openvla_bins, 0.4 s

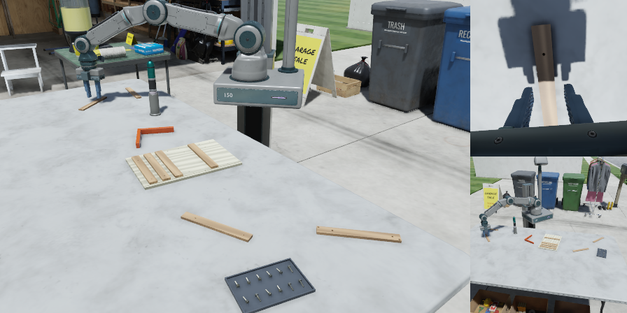R -632 -276 1721, 1 90 44, 97 11 -23, 39. Base. Camera 556, 0 -90 -44

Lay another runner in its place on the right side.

127 129 128 128 128 128 91 128 128 128
